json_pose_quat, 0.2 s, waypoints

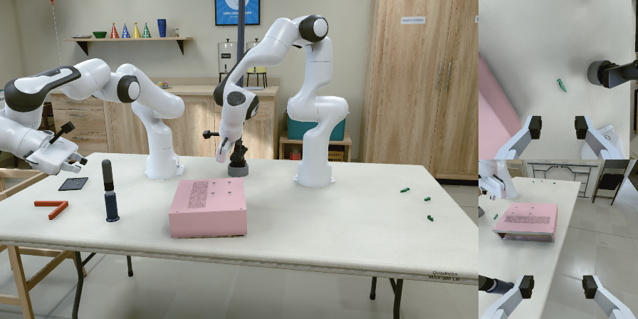R 764 -334 276, -25 85 -46, 96 27 -2, 59. L 259 0 177, -43 -23 -87, -90 17 40, 40. Camera 1748 316 617, -94 -17 -29, -17 99 -1
{"right": {"position": [0.764, -0.334, 0.276], "rotation": [0.419, -0.518, -0.679, -0.308], "gripper": 0.059}, "left": {"position": [0.259, 0.000, 0.177], "rotation": [0.247, 0.642, -0.724, -0.059], "gripper": 0.040}}

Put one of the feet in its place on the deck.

{"right": {"position": [0.707, -0.387, 0.310], "rotation": [0.487, -0.473, -0.645, -0.351]}, "left": {"position": [0.221, -0.019, 0.164], "rotation": [0.119, 0.629, -0.759, -0.120]}}
